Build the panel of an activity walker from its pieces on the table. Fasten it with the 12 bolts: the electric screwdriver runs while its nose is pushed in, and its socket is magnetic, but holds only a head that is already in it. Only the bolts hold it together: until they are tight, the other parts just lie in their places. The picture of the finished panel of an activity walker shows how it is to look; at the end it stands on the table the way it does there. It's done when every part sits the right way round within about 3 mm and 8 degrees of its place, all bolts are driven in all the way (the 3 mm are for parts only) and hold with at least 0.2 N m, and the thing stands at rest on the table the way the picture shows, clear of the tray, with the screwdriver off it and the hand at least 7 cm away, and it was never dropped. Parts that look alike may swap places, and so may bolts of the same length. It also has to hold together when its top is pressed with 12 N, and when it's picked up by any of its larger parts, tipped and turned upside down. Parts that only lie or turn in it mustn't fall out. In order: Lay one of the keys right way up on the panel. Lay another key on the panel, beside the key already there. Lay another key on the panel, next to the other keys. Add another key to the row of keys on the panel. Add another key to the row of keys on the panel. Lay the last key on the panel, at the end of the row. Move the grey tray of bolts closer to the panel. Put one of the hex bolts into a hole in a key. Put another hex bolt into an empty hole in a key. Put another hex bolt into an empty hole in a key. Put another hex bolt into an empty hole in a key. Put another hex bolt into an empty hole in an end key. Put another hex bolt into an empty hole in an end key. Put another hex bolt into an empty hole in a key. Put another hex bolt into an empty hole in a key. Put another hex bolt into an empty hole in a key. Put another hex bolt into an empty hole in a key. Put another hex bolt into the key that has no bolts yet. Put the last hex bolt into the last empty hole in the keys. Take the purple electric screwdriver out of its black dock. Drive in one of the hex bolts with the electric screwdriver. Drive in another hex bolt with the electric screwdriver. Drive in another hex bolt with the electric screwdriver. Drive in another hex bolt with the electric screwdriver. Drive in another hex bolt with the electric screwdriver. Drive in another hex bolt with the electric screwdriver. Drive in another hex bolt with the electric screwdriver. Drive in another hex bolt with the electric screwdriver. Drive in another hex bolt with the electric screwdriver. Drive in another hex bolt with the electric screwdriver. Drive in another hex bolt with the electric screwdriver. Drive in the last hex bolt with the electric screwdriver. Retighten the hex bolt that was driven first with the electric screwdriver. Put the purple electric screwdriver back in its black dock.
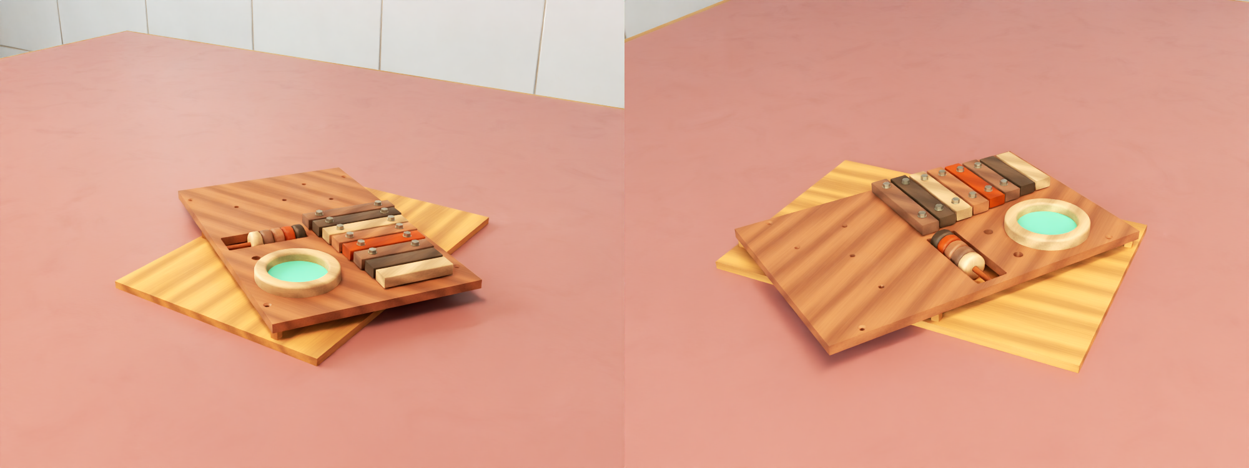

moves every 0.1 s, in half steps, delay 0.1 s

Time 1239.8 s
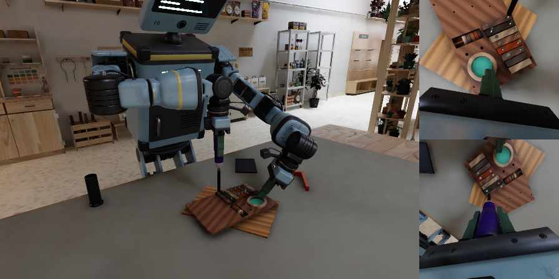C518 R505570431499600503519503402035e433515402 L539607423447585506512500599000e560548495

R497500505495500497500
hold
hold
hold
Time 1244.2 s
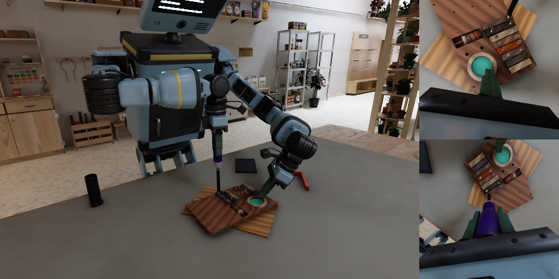C518 R504570432501600499519499402035e433514402 L539607423447585506512500599000e560548495

hold
hold
hold
hold
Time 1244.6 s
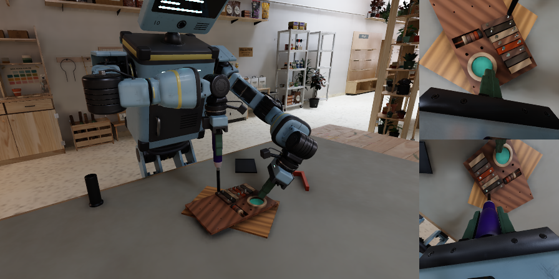C518 R504570432501600499519499402035e433514402 L539607423447585506512500599000e560548495

hold
hold
hold
hold
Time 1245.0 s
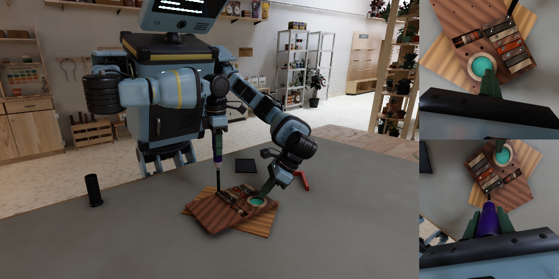C518 R504570432501600499519499402035e433514402 L539607423447585506512500599000e560548495

hold
hold
hold
hold
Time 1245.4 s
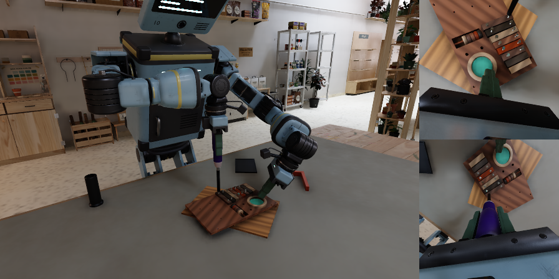C518 R504570432501600499519499402035e433514402 L539607423447585506512500599000e560548495

hold
hold
hold
hold
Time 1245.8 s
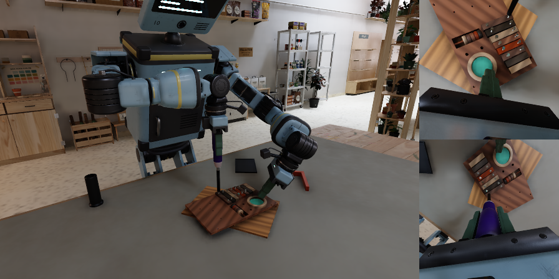C518 R504570432501600499519499402035e433514402 L539607423447585506512500599000e560548495

hold
hold
hold
hold
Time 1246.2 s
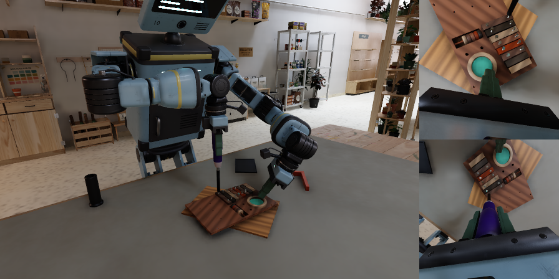C518 R504570432501600499519499402035e433514402 L539607423447585506512500599000e560548495

hold
hold
hold
hold
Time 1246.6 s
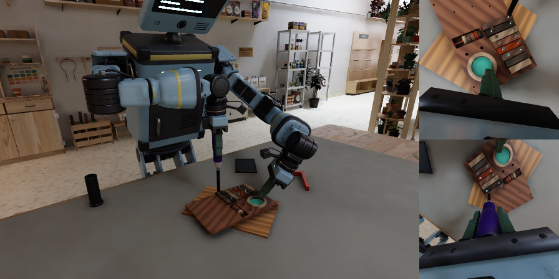C518 R504570432501600499519499402035e433514402 L539607423447585506512500599000e560548495

hold
hold
hold
hold
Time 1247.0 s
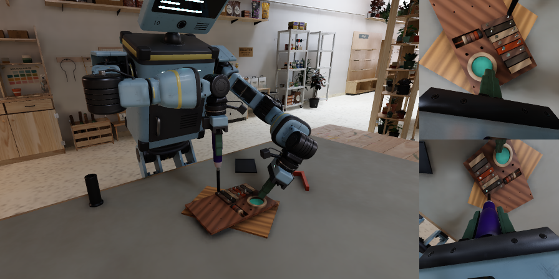C518 R504570432501600499519499402035e433514402 L539607423447585506512500599000e560548495

hold
hold
hold
hold
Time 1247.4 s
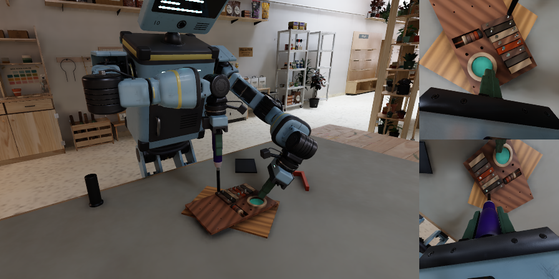C518 R504570432501600499519499402035e433514402 L539607423447585506512500599000e560548495

hold
hold
hold
hold
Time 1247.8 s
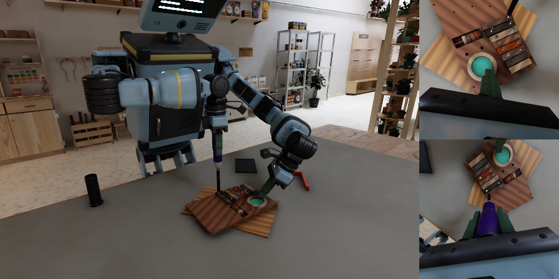C518 R504570432501600499519499402035e433514402 L539607423447585506512500599000e560548495

hold
hold
hold
hold
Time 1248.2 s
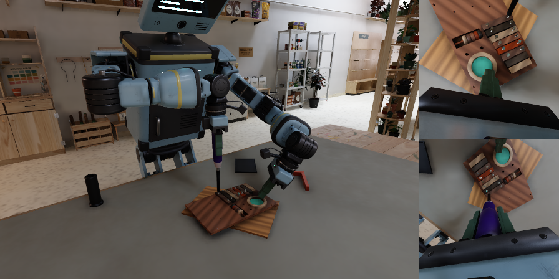C518 R504570432501600499519499402035e433514402 L539607423447585506512500599000e560548495

hold
hold
hold
hold
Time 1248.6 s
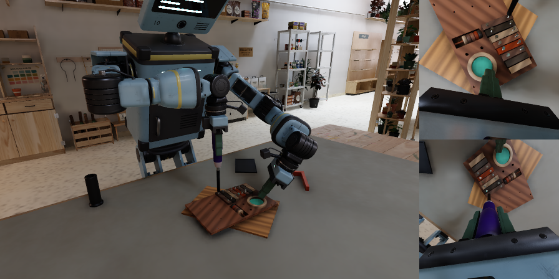C518 R504570432501600499519499402035e433514402 L539607423447585506512500599000e560548495

hold
hold
hold
hold
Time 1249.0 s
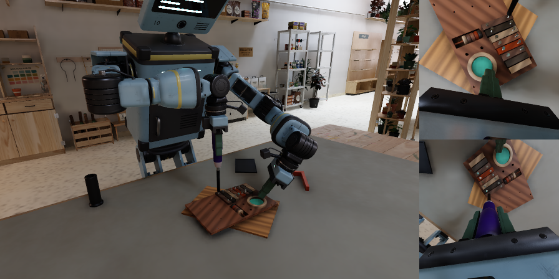C518 R504570432501600499519499402035e433514402 L539607423447585506512500599000e560548495

hold
hold
hold
hold
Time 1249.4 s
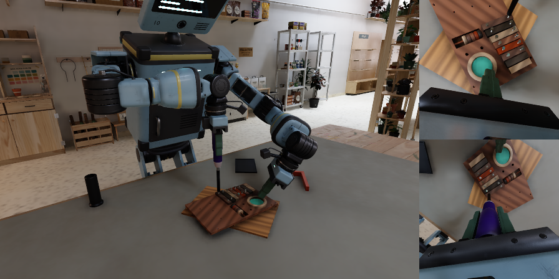C518 R504570432501600499519499402035e433514402 L539607423447585506512500599000e560548495

hold
hold
hold
hold
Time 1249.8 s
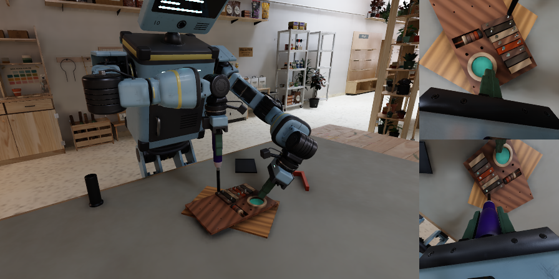C518 R504570432501600499519499402035e433514402 L539607423447585506512500599000e560548495

hold
hold
hold
hold
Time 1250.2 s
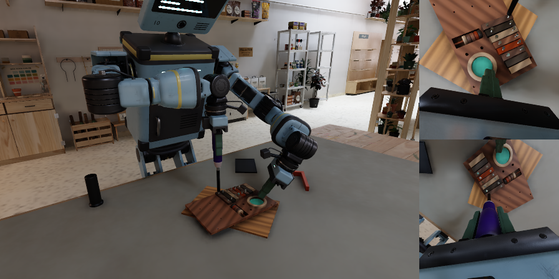C518 R504570432501600499519499402035e433514402 L539607423447585506512500599000e560548495

hold
hold
hold
hold
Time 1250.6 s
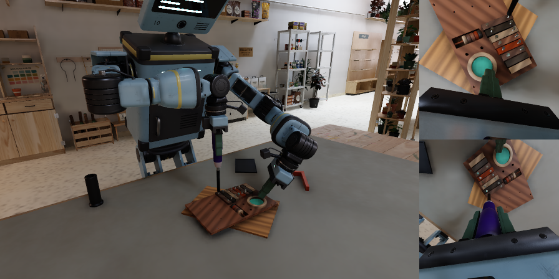C518 R504570432501600499519499402035e433514402 L539607423447585506512500599000e560548495

hold
hold
hold
hold
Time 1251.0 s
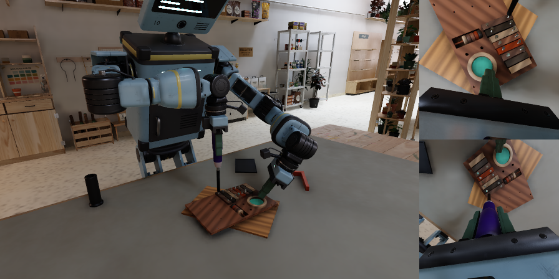C518 R504570432501600499519499402035e433514402 L539607423447585506512500599000e560548495

hold
hold
hold
hold
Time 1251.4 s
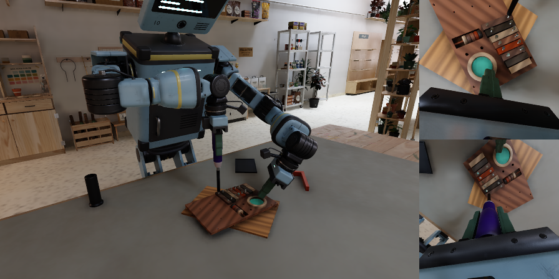C518 R504570432501600499519499402035e433514402 L539607423447585506512500599000e560548495

hold
hold
hold
hold
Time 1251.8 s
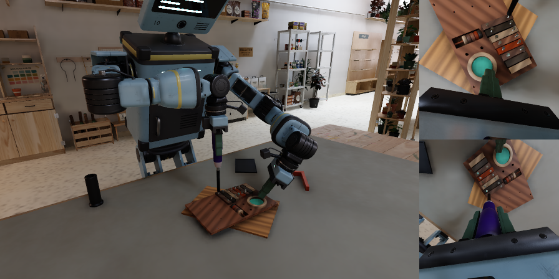C518 R504570432501600499519499402035e433514402 L539607423447585506512500599000e560548495

hold
hold
hold
hold
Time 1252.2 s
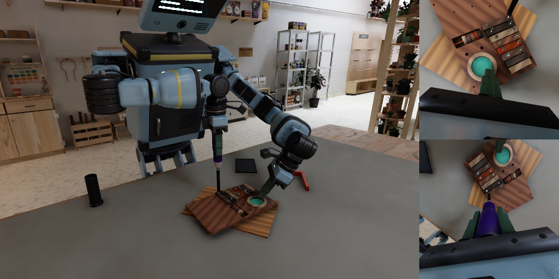C518 R504570432501600499519499402035e433514402 L539607423447585506512500599000e560548495

hold
hold
hold
hold
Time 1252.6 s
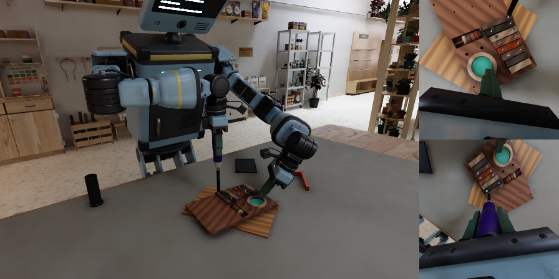C518 R504570432501600499519499402035e433514402 L539607423447585506512500599000e560548495

hold
hold
hold
hold
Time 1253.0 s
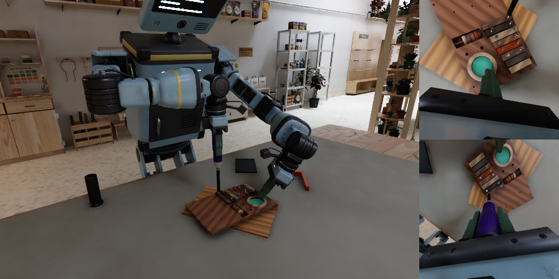C518 R504570432501600499519499402035e433514402 L539607423447585506512500599000e560548495

hold
hold
hold
hold
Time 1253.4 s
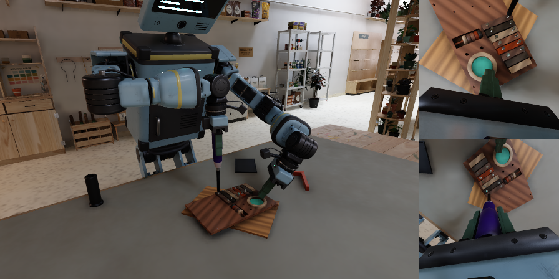C518 R504570432501600499519499402035e433514402 L539607423447585506512500599000e560548495

hold
hold
hold
hold
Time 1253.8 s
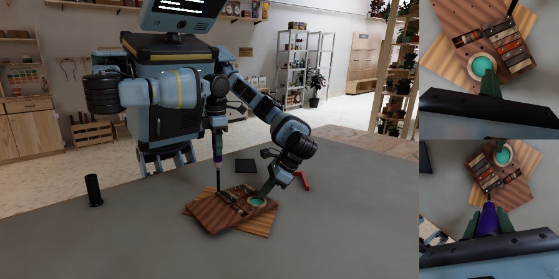C518 R504570432501600499519499402035e433514402 L539607423447585506512500599000e560548495

hold
hold
hold
hold
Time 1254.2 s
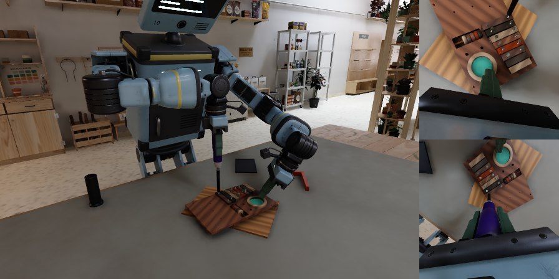C518 R504570432501600499519499402035e433514402 L539607423447585506512500599000e560548495

hold
hold
hold
hold
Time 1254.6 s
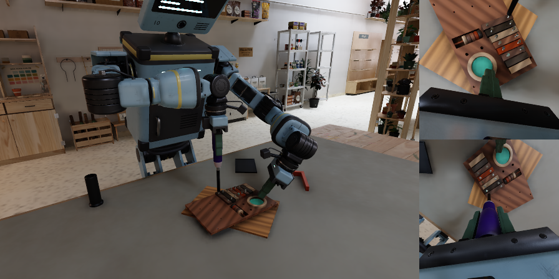C518 R504570432501600499519499402035e433514402 L539607423447585506512500599000e560548495

hold
hold
hold
hold
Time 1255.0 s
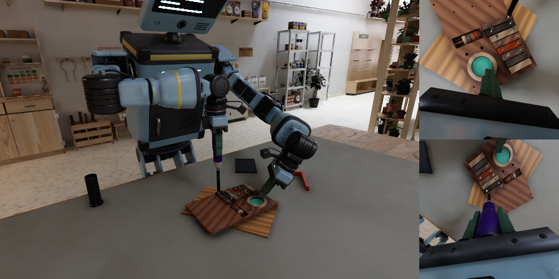C518 R504570432501600499519499402035e433514402 L539607423447585506512500599000e560548495

hold
hold
hold
hold
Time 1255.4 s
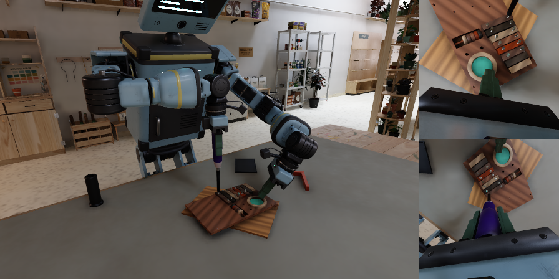C518 R504570432501600499519499402035e433514402 L539607423447585506512500599000e560548495

R502498499
R502496499
R500494497
R495494494
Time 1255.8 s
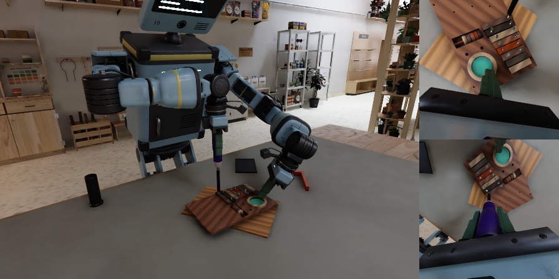C518 R504569432501600499519499402035e433514402 L539607423447584506512500599000e560548495

R491498489
R491500489
R493502491
R495500494
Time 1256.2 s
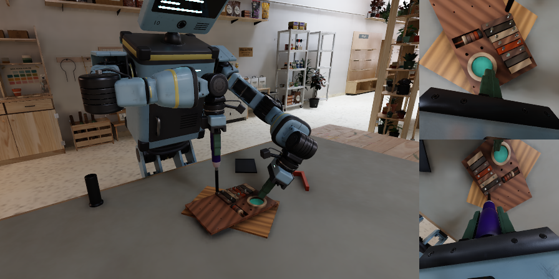C518 R502569431501600499519499402035e431514401 L539607423447585506512500599000e560548495

hold
hold
hold
hold
